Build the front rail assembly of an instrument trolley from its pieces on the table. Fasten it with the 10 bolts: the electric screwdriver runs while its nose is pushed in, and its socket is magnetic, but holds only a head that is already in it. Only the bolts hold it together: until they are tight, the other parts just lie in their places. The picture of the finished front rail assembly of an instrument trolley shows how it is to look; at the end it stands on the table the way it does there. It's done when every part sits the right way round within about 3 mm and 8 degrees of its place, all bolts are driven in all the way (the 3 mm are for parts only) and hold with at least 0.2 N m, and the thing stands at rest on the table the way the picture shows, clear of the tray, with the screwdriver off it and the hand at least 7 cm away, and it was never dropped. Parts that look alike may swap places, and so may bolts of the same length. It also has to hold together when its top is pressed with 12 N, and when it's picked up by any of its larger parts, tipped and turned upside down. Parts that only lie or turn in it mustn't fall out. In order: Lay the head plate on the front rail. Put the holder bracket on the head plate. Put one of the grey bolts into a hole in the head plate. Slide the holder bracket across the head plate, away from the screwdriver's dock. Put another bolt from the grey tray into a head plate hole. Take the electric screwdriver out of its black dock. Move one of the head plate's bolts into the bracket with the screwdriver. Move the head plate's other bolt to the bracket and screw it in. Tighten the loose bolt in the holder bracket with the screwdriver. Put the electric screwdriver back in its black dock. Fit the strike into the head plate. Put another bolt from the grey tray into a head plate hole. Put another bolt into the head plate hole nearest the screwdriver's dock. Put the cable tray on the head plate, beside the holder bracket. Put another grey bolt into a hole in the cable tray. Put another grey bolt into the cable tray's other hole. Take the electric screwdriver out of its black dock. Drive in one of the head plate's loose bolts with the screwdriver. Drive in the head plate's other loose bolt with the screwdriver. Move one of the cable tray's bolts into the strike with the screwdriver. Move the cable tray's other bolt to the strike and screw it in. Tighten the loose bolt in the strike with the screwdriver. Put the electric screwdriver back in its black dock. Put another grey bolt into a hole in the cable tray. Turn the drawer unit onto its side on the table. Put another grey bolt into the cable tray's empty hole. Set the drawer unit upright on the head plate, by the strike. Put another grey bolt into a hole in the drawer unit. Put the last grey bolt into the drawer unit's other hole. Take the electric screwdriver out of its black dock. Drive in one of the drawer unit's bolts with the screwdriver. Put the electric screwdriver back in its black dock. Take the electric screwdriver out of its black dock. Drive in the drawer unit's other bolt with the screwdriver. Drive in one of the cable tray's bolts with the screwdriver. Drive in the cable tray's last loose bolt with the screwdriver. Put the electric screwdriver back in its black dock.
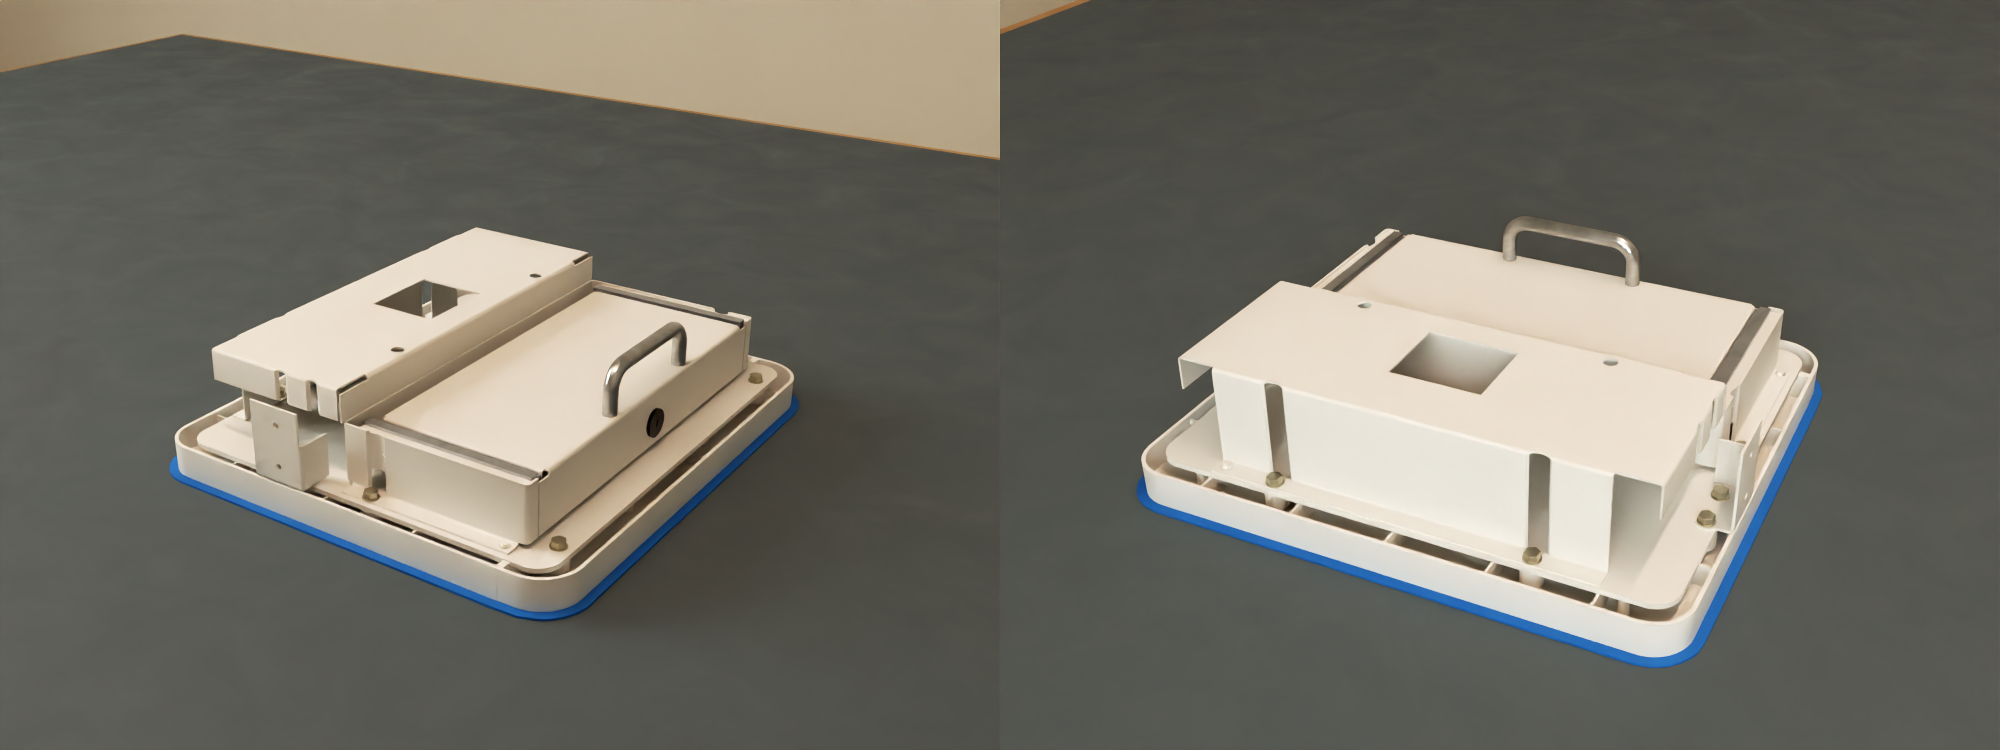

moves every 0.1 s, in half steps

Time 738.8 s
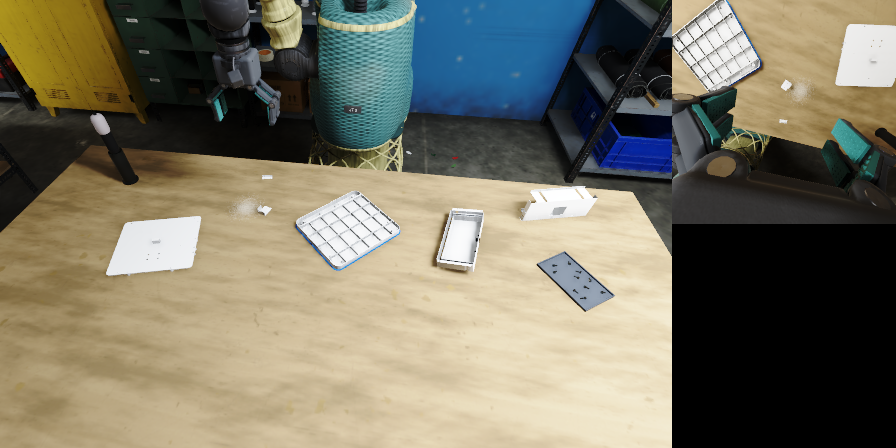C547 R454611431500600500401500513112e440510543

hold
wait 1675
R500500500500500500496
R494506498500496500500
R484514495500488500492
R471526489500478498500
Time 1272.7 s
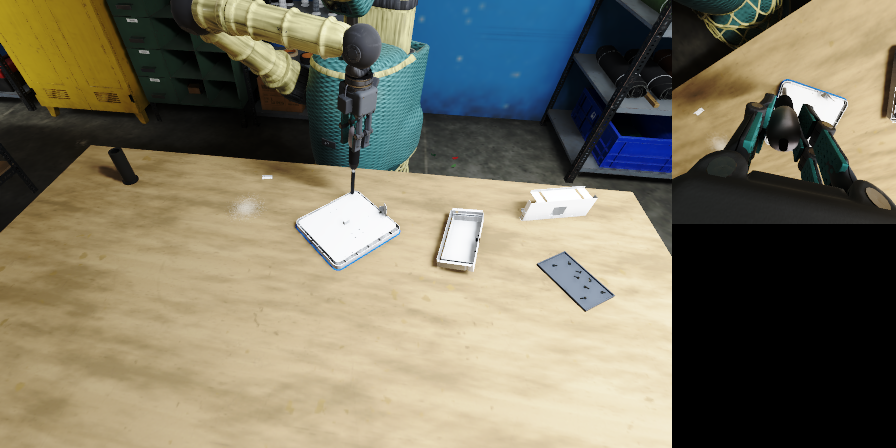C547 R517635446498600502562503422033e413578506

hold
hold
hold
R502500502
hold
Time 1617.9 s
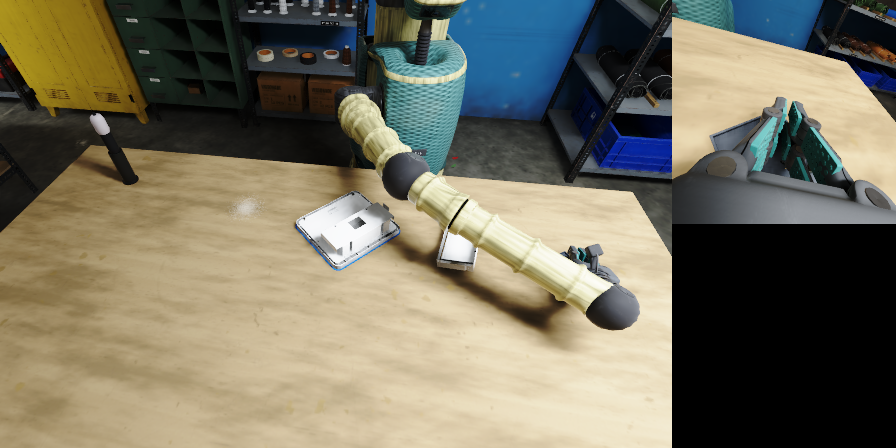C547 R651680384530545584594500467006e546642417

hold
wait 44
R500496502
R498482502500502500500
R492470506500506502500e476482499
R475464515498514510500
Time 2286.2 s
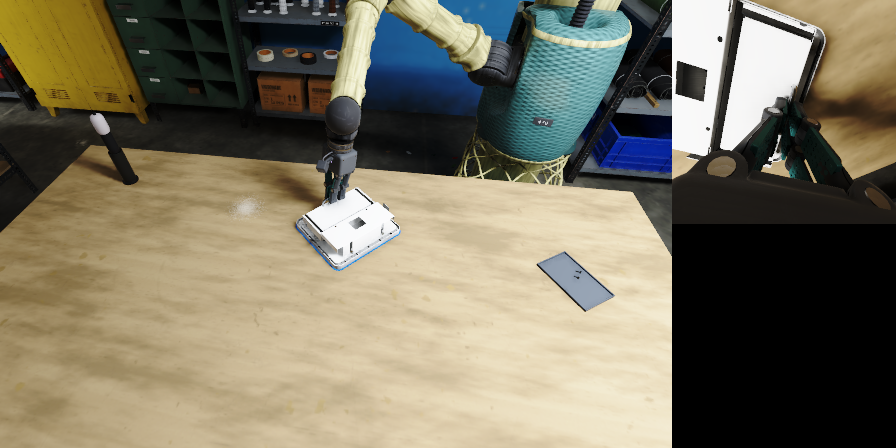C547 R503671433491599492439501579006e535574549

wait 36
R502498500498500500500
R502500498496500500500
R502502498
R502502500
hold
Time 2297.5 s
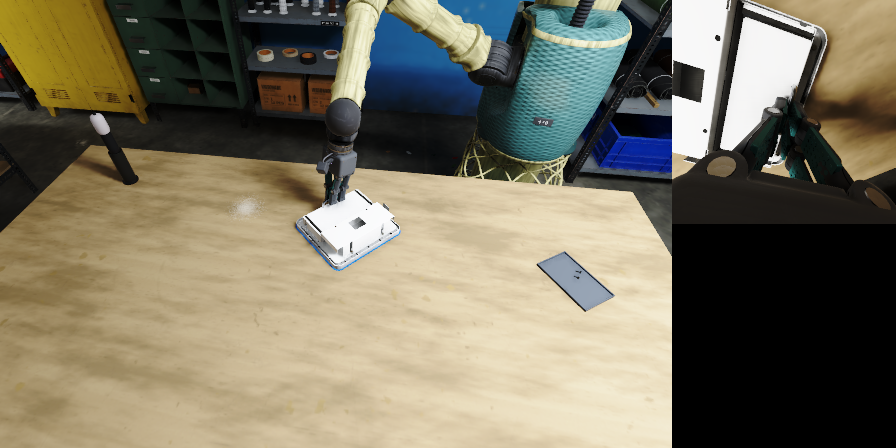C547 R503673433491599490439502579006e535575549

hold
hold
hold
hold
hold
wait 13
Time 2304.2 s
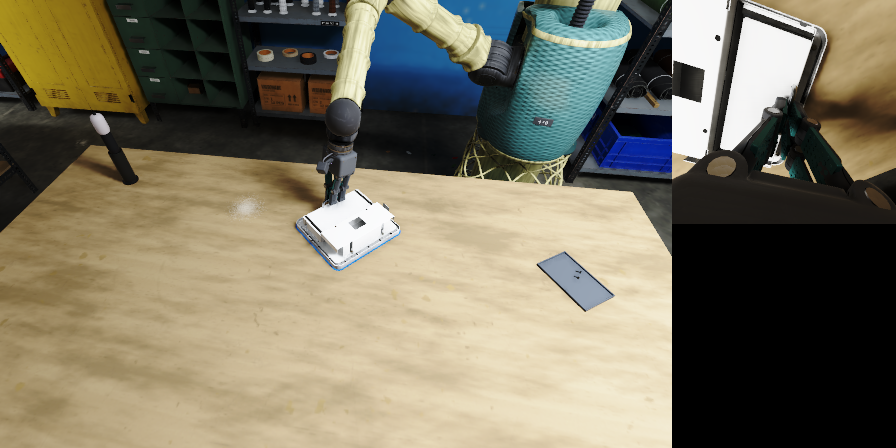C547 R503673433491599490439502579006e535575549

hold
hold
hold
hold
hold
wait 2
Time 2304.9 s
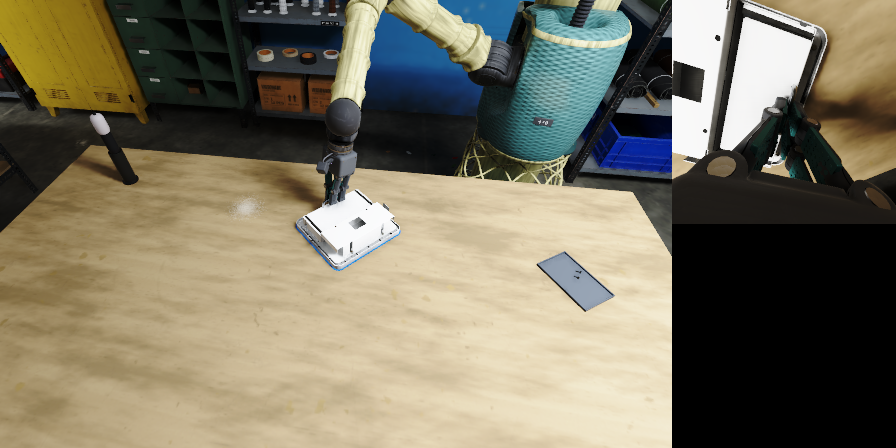C547 R503673433491599490439502579006e535575549

hold
hold
hold
hold
hold
hold
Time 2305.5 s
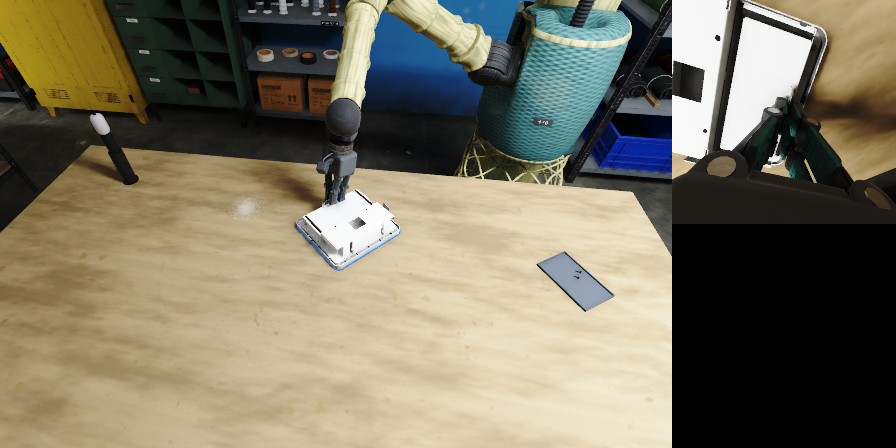C547 R503673433491599490439502579006e535575549

hold
hold
hold
hold
hold
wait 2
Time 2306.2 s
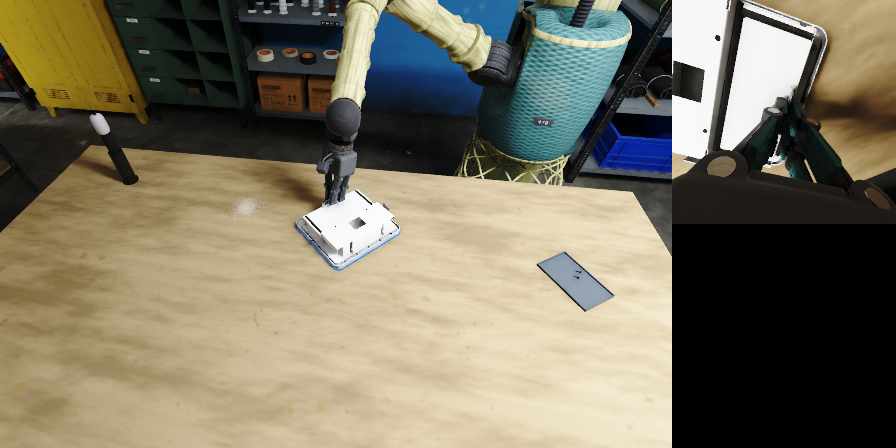C547 R503673433491599490439502579006e535575549

hold
hold
hold
hold
hold
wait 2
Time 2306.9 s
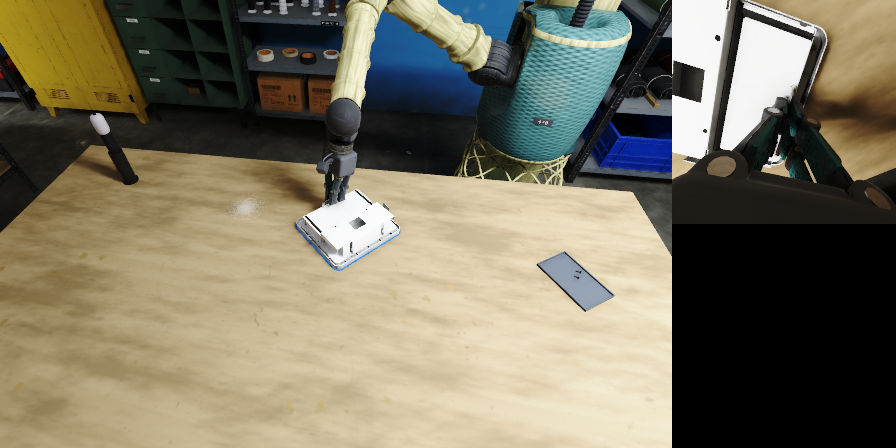C547 R503673433491599490439502579006e535575549

hold
hold
hold
hold
R500508500500500498515
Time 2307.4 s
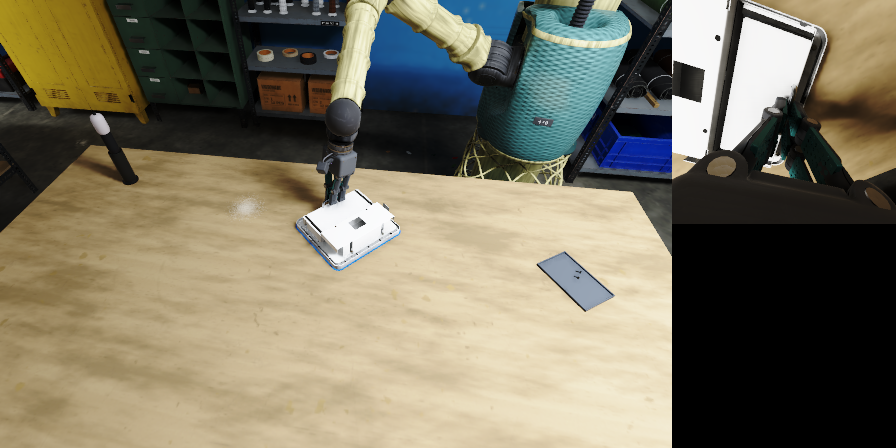C547 R503673433491599490439502579007e535575549

R500508500500500498510
hold
hold
R500506500
hold
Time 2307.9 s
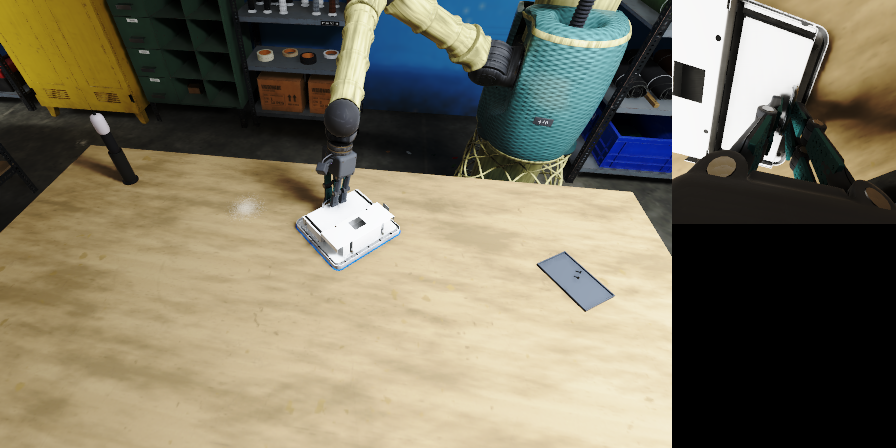C547 R503673432492599490439503579016e535575549

hold
hold
hold
R500506502500500502500
hold
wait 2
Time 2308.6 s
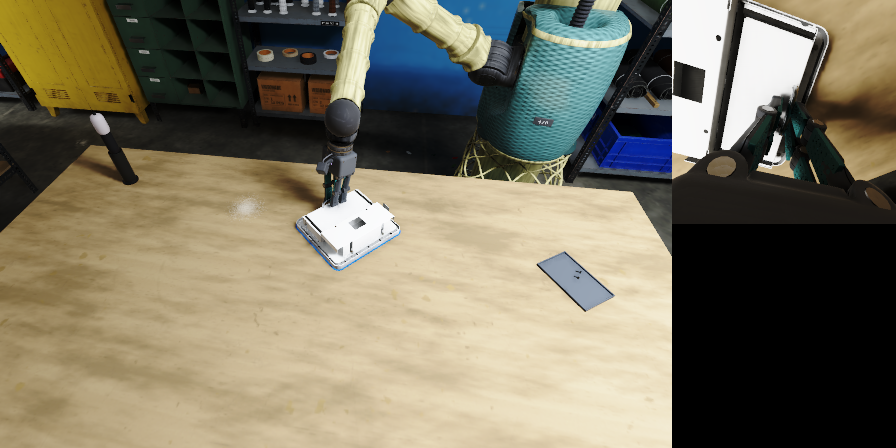C547 R503673432492599490439503579016e535575549

hold
hold
hold
hold
hold
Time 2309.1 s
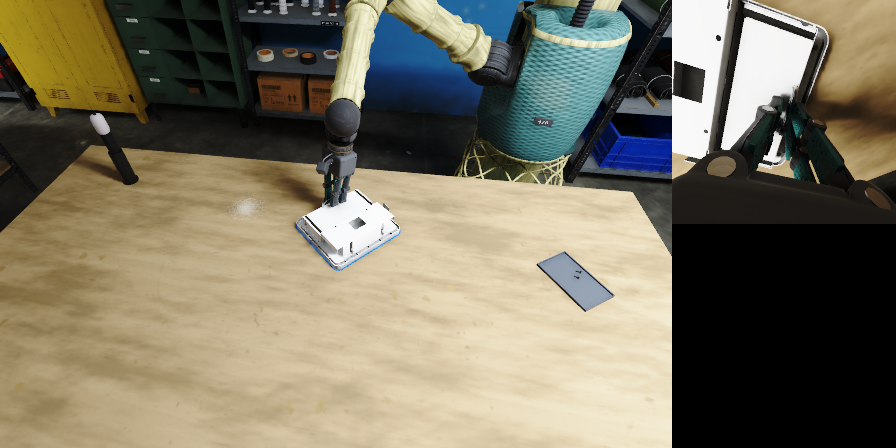C547 R503673432492599490439503579016e535575549

hold
hold
hold
hold
hold
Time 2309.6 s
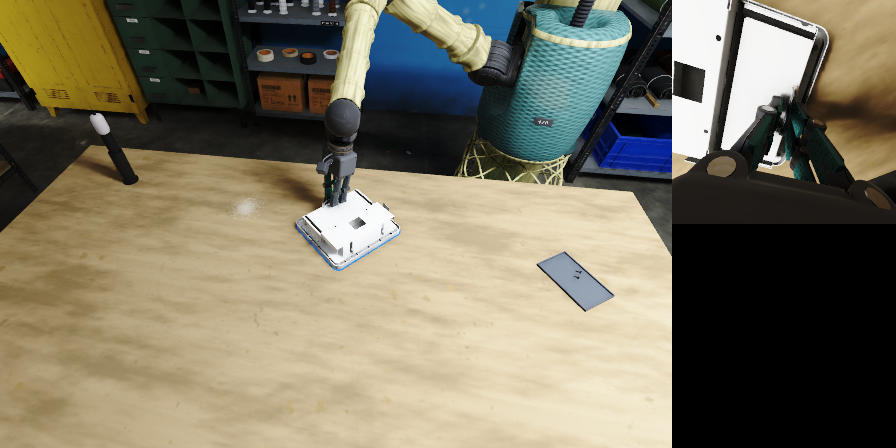C547 R503673432492599490439503579016e535575549

hold
hold
hold
hold
hold
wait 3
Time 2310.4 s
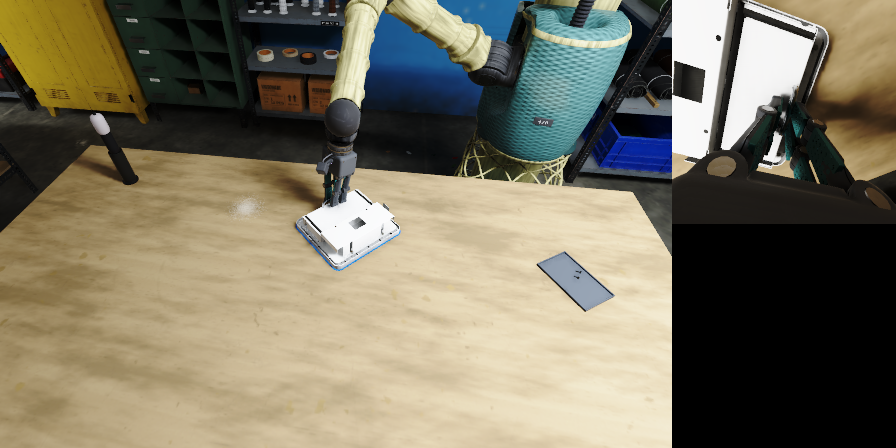C547 R503673432492599490439503579016e535575549

hold
hold
hold
hold
hold
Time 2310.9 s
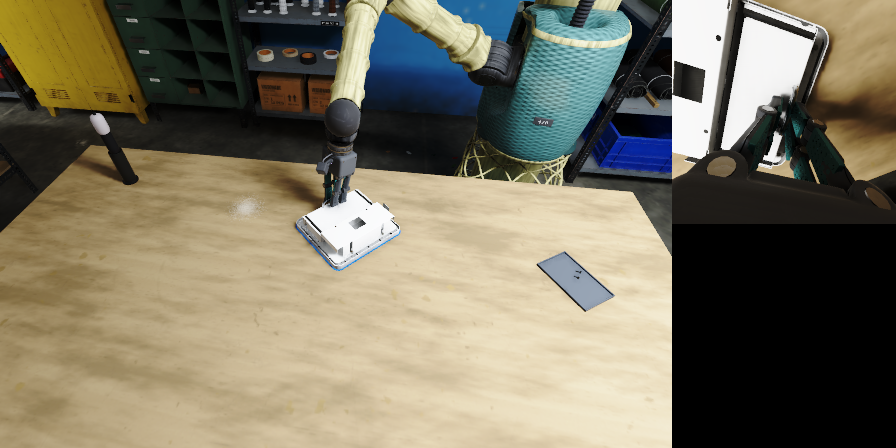C547 R503673432492599490439503579016e535575549

hold
hold
hold
hold
hold
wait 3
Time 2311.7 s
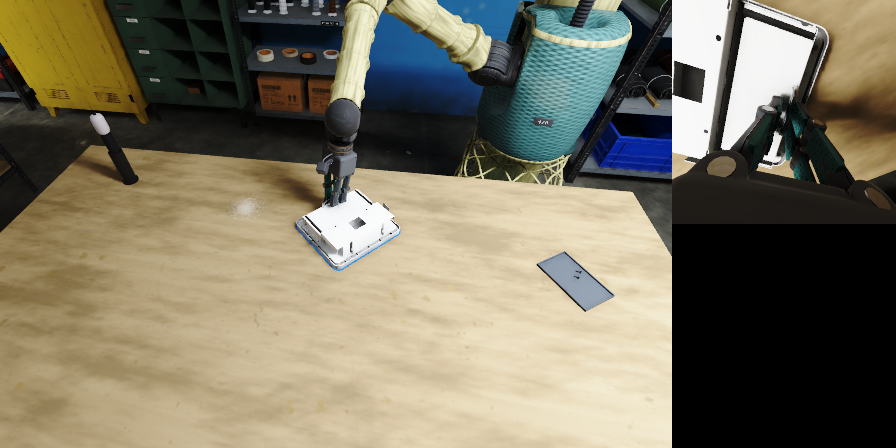C547 R503673432492599490439503579016e535575549

hold
hold
hold
hold
hold
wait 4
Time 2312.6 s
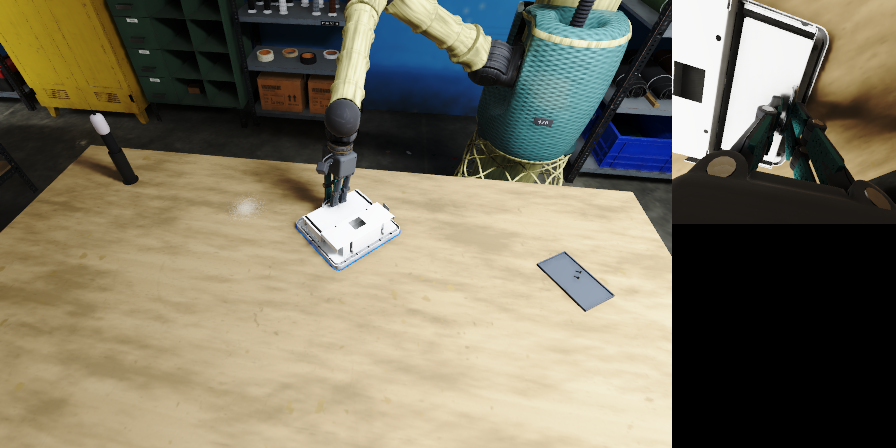C547 R503673432492599490439503579016e535575549

hold
hold
hold
hold
hold
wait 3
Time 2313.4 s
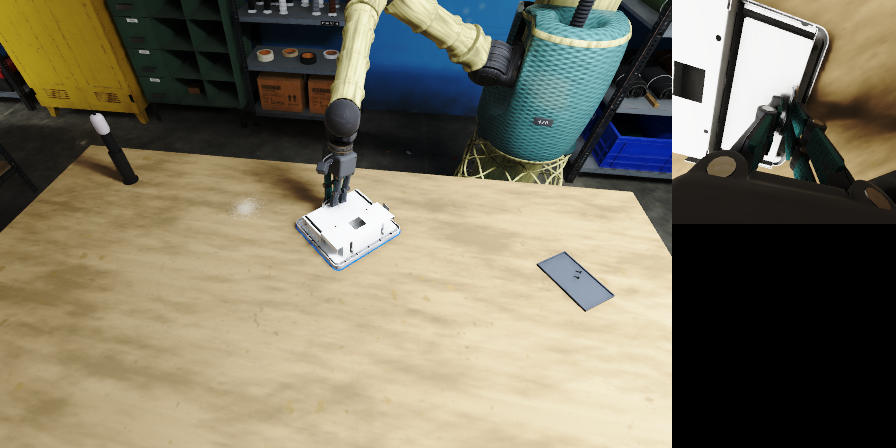C547 R503673432492599490439503579016e535575549

hold
hold
hold
hold
hold
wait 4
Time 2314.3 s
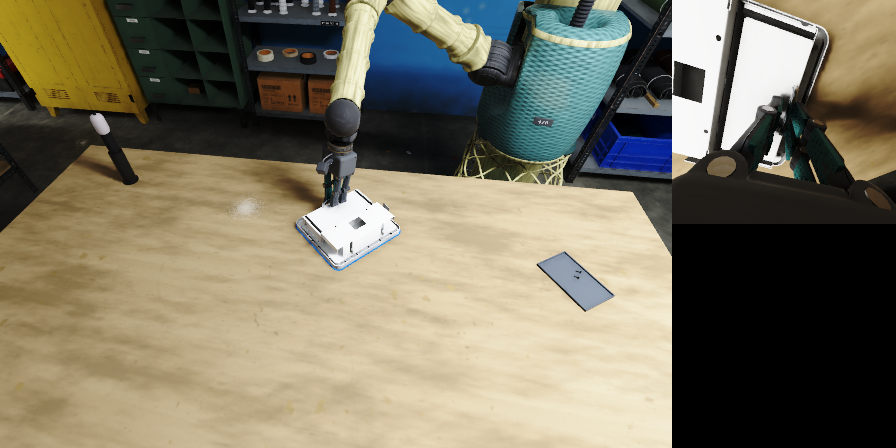C547 R503673432492599490439503579016e535575549

hold
hold
hold
hold
hold
hold
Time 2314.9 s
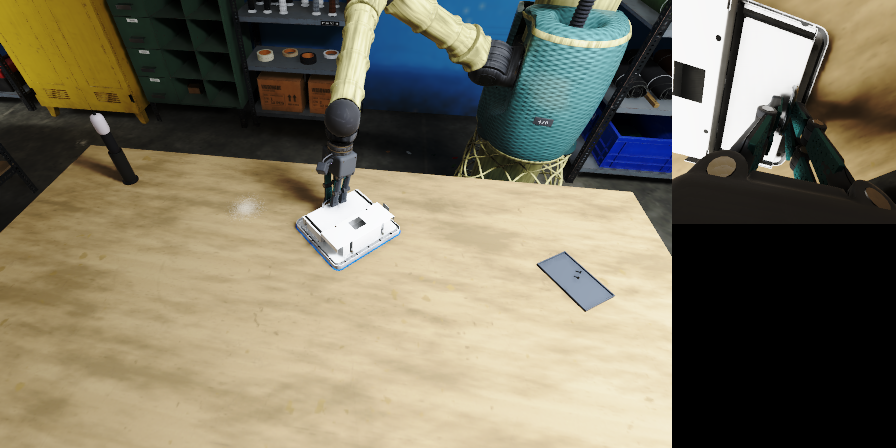C547 R503673432492599490439503579016e535575549

hold
hold
hold
hold
hold
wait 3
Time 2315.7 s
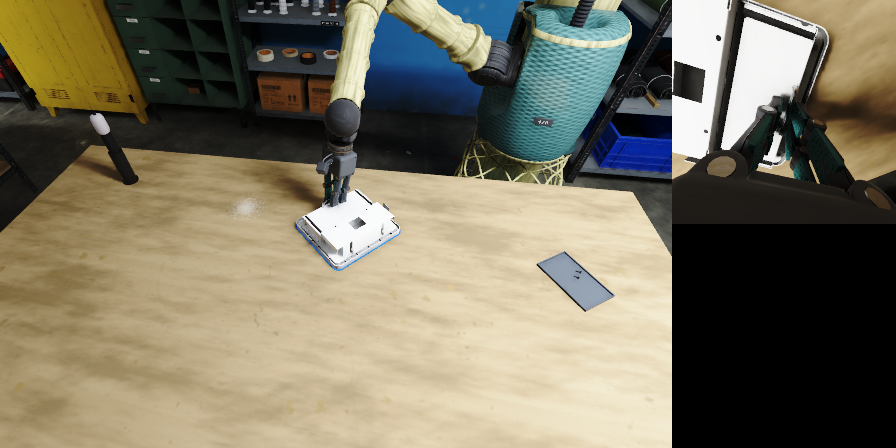C547 R503673432492599490439503579016e535575549

hold
hold
hold
hold
hold
hold
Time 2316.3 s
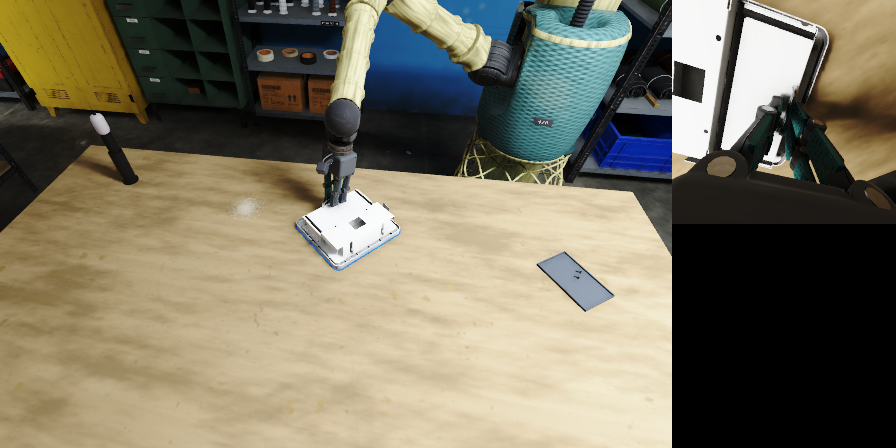C547 R503673432492599490439503579016e535575549

hold
hold
hold
hold
hold
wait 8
